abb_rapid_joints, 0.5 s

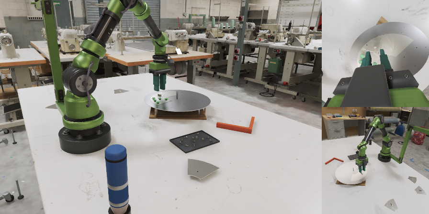R joints -5 30 22 98 -30 64 -86, 403 164 95, -1 0 -100, 98 19 -1, 28. Camera -172 -743 401, 51 79 -35, 84 -54 1
MoveAbsJ [-5.3,29.9,21.9,98.4,-30.4,64.1,-86.2], vmax, fine, tool0;
g_MoveTo 27.8;

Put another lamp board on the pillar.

MoveAbsJ [-5.0,28.5,22.3,97.4,-30.5,66.9,-87.7], vmax, fine, tool0;
